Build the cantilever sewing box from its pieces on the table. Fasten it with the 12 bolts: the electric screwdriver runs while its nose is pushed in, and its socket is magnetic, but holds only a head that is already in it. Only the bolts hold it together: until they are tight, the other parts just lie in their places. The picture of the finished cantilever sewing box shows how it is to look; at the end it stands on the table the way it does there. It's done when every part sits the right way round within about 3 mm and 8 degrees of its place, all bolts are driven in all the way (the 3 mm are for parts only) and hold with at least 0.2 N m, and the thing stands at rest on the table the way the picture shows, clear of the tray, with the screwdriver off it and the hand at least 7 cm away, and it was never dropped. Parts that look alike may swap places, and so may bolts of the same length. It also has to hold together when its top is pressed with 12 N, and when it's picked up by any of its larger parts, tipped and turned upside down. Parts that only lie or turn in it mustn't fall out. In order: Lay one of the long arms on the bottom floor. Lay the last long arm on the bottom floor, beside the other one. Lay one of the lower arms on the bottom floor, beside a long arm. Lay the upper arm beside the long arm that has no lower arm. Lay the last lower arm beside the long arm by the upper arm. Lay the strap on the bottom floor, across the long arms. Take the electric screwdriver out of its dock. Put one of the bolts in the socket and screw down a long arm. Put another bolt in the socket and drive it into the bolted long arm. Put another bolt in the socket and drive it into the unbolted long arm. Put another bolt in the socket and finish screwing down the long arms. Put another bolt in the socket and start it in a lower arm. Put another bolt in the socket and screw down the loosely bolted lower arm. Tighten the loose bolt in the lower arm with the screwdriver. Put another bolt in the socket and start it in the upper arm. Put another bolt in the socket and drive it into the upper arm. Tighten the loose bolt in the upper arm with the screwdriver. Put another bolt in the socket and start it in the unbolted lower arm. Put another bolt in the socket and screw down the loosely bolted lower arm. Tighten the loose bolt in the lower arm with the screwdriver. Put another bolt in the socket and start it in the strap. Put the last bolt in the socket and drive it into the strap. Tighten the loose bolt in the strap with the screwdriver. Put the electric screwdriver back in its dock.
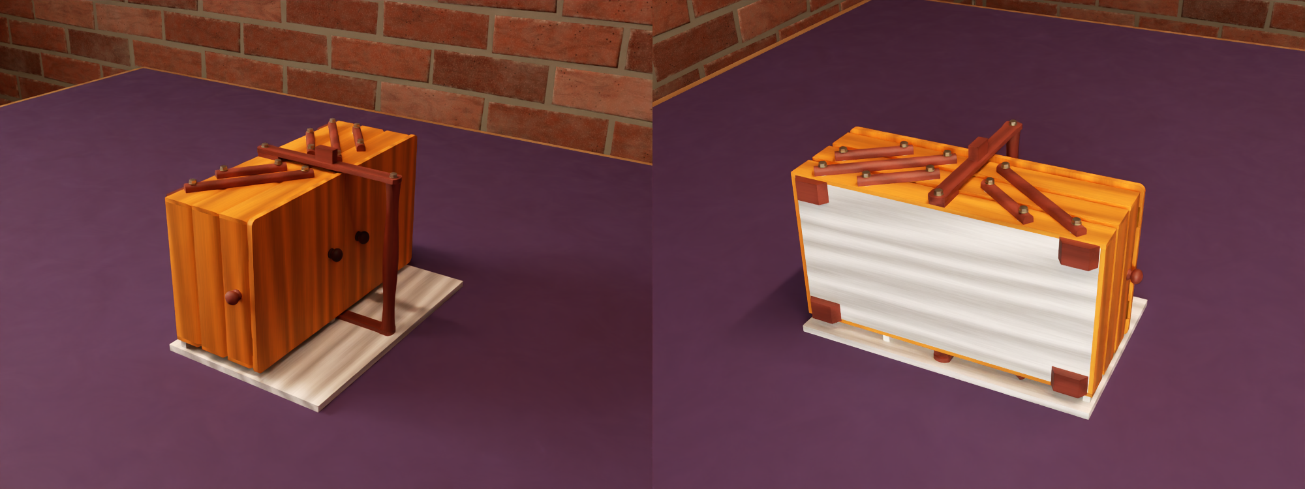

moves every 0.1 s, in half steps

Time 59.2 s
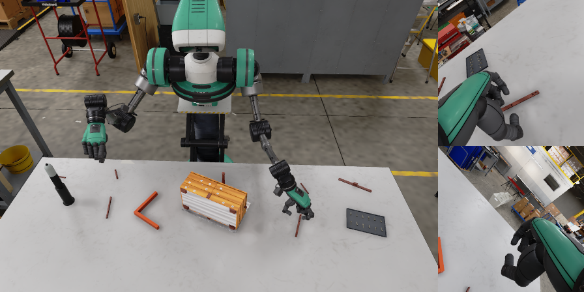C543 R395687435498593463521464409009t517530607i518564608m506543575r490540566l479539559e385715529 L575751414492598480407500537025t516480606i517426608m507456574r491460566l479461559e549725517

L501514502
hold
hold
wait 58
L500502500
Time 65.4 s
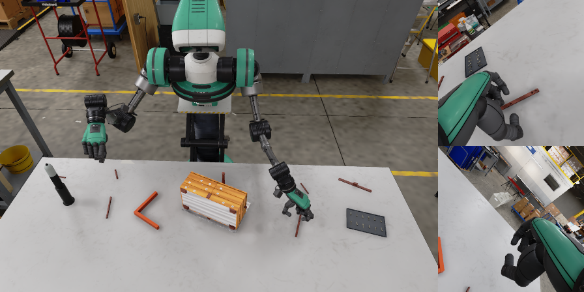C543 R395688435498593463521464409009t517530607i518564608m506543575r490540566l479539559e385715529 L576753415492598480407500537025t516480606i517426608m507456574r491460566l479461559e549725517

L501510497
L501520494501500502500
L502528492
L500530493
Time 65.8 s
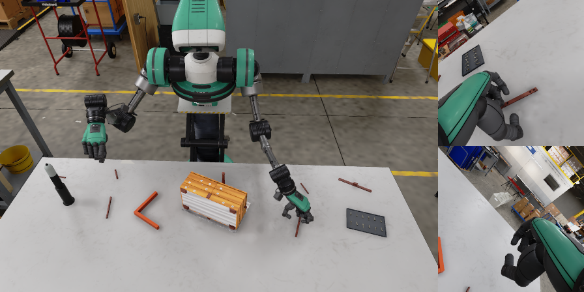C543 R395688435498593463521464409009t517530607i518564608m506543575r490540566l479539559e385715529 L576757413491598481407499537025t516480606i517426608m507456574r491460566l479461559e548725516

L500524496498500501500
L501516497
hold
hold
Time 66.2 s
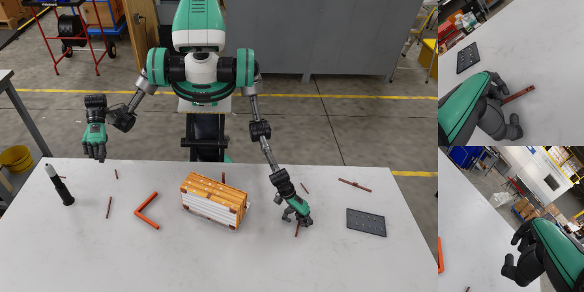C543 R395688435498593463521464409009t517530607i518564608m506543575r490540566l479539559e385715529 L576761413491598480407499537025t516480606i517426608m507456574r491460566l479461559e548725516

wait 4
L498500501
L495500503
L493500504
L493498504e508502505
